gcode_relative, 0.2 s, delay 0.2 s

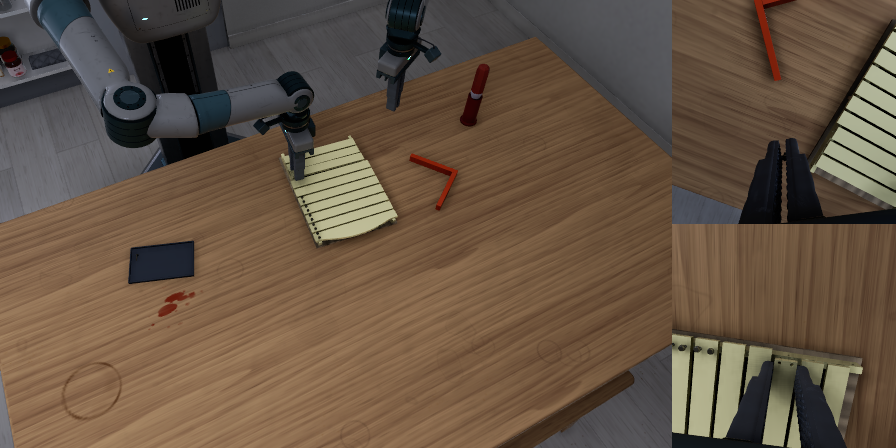R 514 148 46, 1 -2 -100, -99 10 -1, 24. L 516 416 167, 0 0 -100, 51 -86 0, 6. Base. Camera 1363 -197 1133, -50 27 -82, 46 89 2

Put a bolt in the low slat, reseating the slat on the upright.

T1 G91 G1 X0.2 Y-0.1 Z-0.6 A0.0 B0.0 C0.0 S22.5
T2 G91 G1 X0.0 Y0.0 Z0.0 A0.0 B0.0 C0.0 S3.5
